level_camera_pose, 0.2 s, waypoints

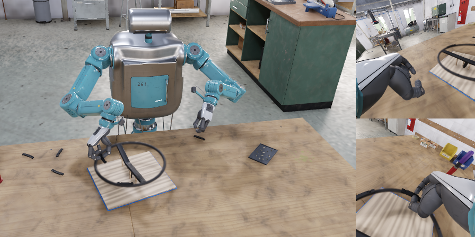R -267 953 1211, 26 93 -26, -88 12 -46, 0, tips 18 36 106, 18 58 107, 6 45 63. L 124 907 1385, -44 88 -17, -16 11 98, 11, tips 18 -28 107, 17 -66 108, 6 -44 74. Base. Camera 1093, 3 52 85, 100 -5 0
R433738553526593474412512454000t500500500i500500500m500500500 L531727596456588483484511598011t500500500i500500500m500500500 B500500500

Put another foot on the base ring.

R429741550516595473410503456000t501505498i501496498m500500501 L533728597469593481491517598011t500499500m500500499
